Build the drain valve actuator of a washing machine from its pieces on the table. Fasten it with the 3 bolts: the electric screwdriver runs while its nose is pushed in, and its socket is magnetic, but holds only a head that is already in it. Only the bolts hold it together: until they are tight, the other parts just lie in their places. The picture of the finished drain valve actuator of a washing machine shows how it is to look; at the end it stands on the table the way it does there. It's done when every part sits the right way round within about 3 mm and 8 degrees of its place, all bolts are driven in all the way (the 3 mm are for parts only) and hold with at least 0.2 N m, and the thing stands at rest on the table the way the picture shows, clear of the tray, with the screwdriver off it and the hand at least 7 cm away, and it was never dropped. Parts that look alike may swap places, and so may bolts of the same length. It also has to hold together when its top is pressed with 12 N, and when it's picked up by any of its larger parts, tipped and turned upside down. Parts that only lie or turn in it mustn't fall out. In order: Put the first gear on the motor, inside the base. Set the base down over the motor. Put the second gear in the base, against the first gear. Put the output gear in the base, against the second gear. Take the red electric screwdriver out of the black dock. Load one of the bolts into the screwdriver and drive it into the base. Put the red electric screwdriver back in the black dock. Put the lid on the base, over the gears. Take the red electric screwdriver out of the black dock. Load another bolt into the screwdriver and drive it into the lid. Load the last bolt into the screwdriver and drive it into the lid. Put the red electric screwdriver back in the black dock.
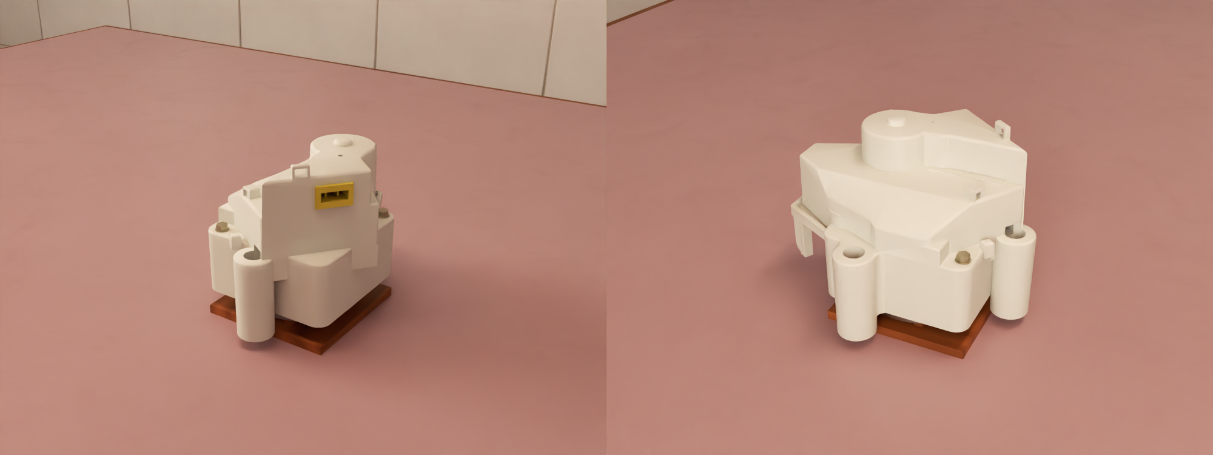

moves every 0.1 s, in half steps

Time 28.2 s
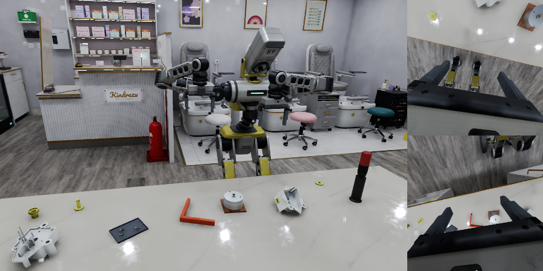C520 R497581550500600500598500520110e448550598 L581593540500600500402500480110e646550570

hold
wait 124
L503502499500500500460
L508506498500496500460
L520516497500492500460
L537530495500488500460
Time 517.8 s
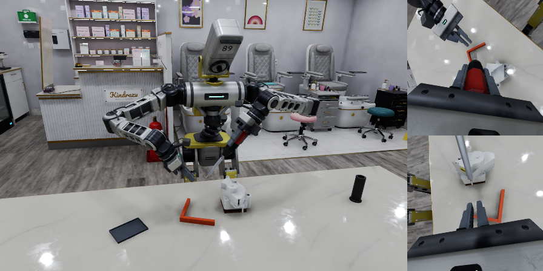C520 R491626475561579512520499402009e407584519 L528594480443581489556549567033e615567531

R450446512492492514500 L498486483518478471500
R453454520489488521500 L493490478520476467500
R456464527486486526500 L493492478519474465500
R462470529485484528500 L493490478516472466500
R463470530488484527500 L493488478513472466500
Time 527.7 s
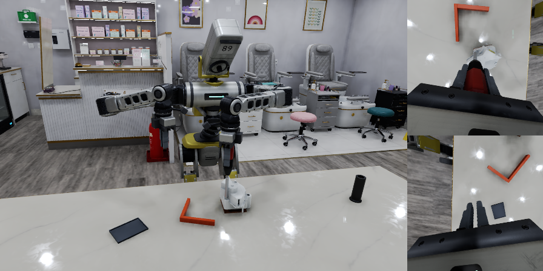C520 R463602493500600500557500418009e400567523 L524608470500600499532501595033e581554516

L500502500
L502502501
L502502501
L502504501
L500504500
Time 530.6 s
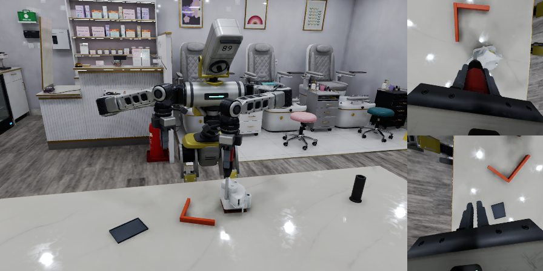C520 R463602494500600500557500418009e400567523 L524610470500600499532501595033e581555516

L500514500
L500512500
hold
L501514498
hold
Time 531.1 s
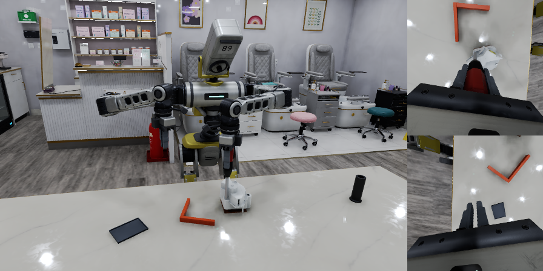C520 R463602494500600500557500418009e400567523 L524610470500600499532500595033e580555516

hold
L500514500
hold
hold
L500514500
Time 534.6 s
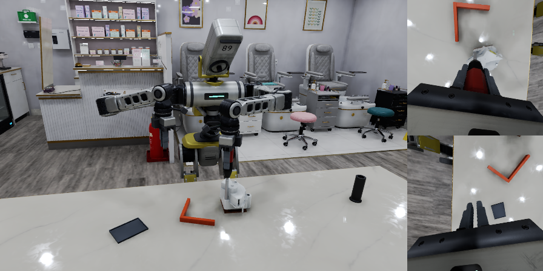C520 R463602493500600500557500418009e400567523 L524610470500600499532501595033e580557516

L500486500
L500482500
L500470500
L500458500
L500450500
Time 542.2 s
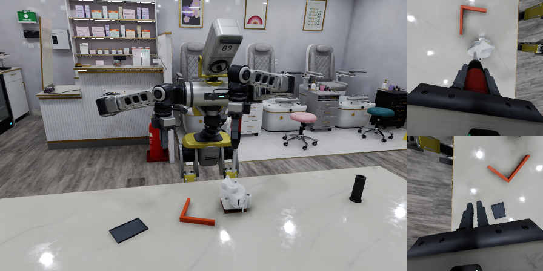C520 R462602493500600500557500418009e400567523 L532581471500600499525501597033e584543519

L594500516500476500500e582498528
L599506519500474500500
L601506520502474501500
L602504518503474499500
L602506518501474498500
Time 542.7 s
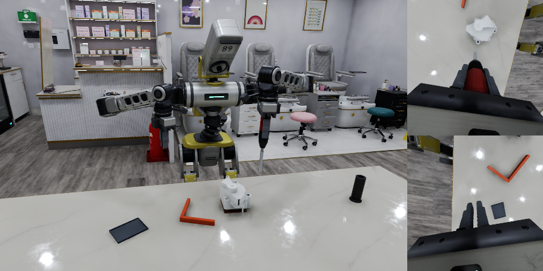C520 R463602493500600500557500418009e400568523 L559582476500600500501500600033e606544528

L602504518500474500500
L600504517500474500500
L599506519501474498500
L599506519501474498500
L600504517500472500500
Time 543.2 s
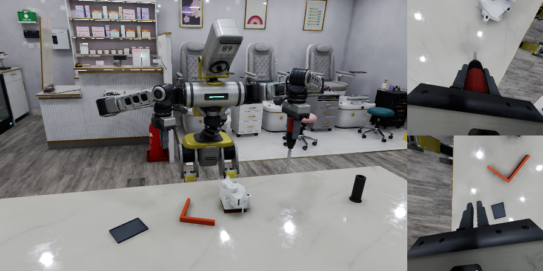C520 R463602493500600500557500418009e400568523 L587585481500600500476500597033e623547541

L602506518500472500500
L602506518500474500500
L602506518500474500500
L600504517500474500500
L600504517501474498500e521502536
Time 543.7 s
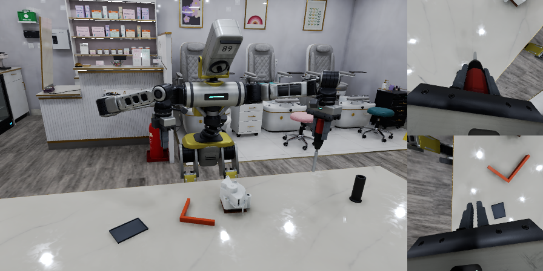C520 R463602493500600500557500418009e400568523 L612587485500600500454500589033e632551553

L602504518501474498500
L602504518500474500500
L602508518500474500500
L602506518501474498500
L600506517501474498500
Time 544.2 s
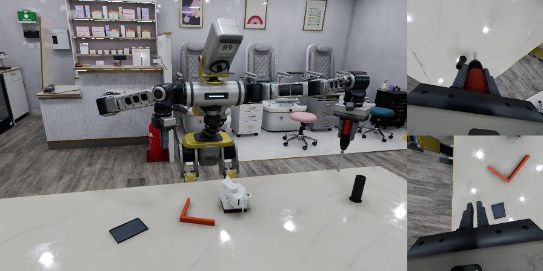C520 R463602493500600500557500418009e400567523 L643589491500600500432500573033e636552560

L600506517498474499500
L593506518498476499500
L580504516501478498500
L559500509501484498500
L537498504499490497500
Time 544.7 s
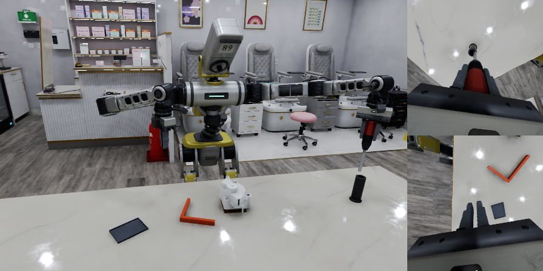C520 R463602493500600500557500418009e400567523 L666591495500600501418500557033e635552558

L517498502
L506498501500498500500
hold
hold
hold
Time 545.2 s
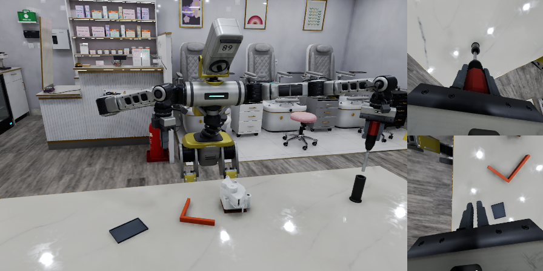C520 R463602493500600500557500418009e400567523 L669591495500600500417500555033e634552557

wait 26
L500498500
L498508499
L497520501
L497540501
L498558499
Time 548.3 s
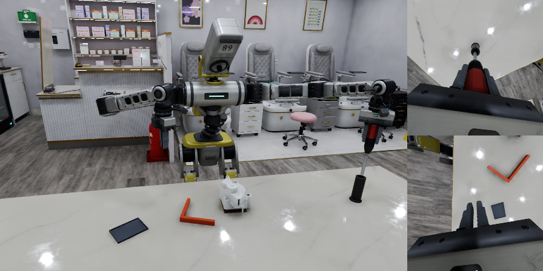C520 R463602493500600500557500418009e400567523 L668596495500600500417500555033e635554558

L500568500
L500570500
L499570502
L499568502
L499554502
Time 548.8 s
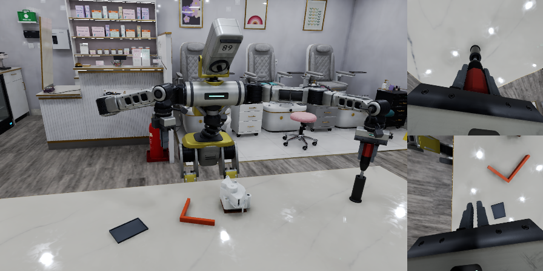C520 R463602493500600500557500418009e400567523 L668614495500600500417500555033e637562560

L500536500
L500522500
L498516499
L500512500
L500510500
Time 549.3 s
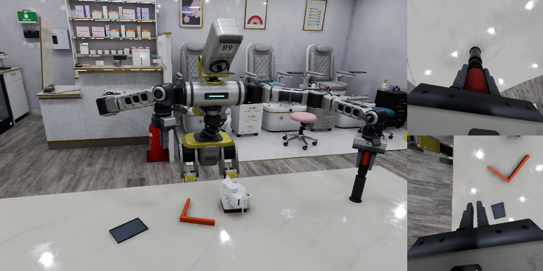C520 R463602493500600500557500418009e400567523 L668624495500600500417500555033e637565560

L500506500
hold
hold
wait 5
L502500501499500497517
hold
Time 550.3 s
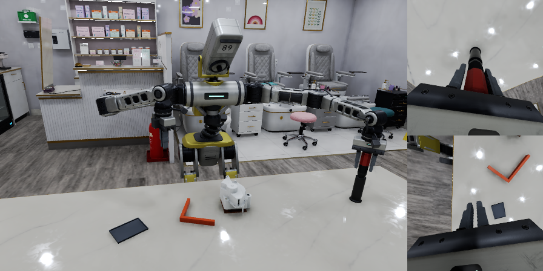C520 R463602493500600500557500418009e400567523 L668624495501600500417501555050e637565560

L500500500500500500500
hold
hold
L500492500
L500478500
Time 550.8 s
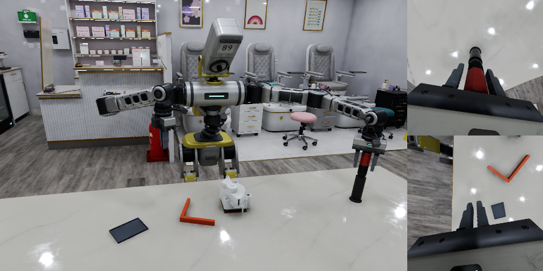C520 R463602493500600500557500418009e400567523 L668623495501600500417500555050e637565560

L500460500
L500444500e500472500
Re500502500 L500434500
L498432499
L498436499
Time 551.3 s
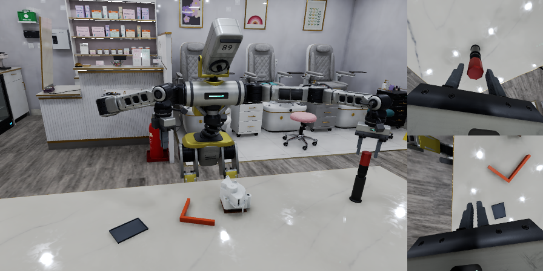C520 R463602493500600500557500418009e400568523 L668607495501600500417501555050e637560560

L500440500
L500458500
L500476500
L500490500
hold
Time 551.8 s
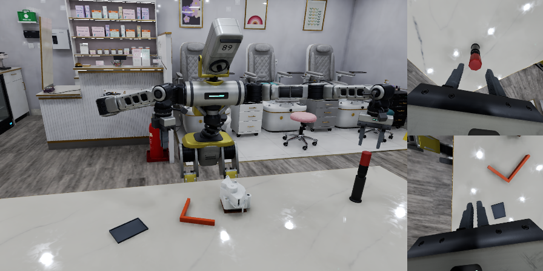C520 R463602493500600500557500418009e400567523 L668599495501600500417500555050e636556559

hold
hold
hold
hold
hold
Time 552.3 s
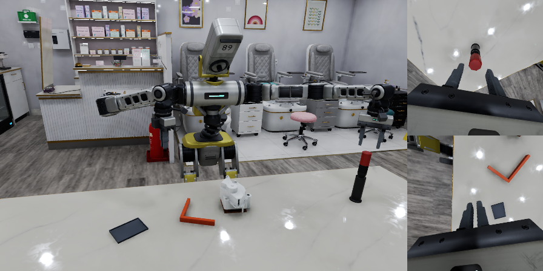C520 R463602493500600500557500418009e400567523 L668599495501600500417500555050e636556559

hold
hold
hold
hold
hold
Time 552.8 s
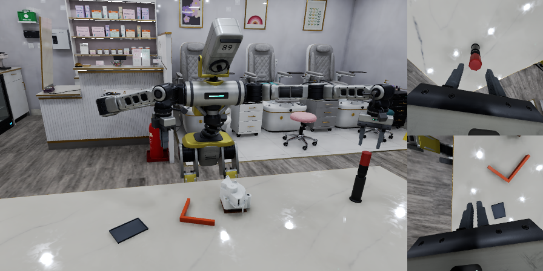C520 R463602493500600500557500418009e400567523 L668599495501600500417500555050e636556559

done
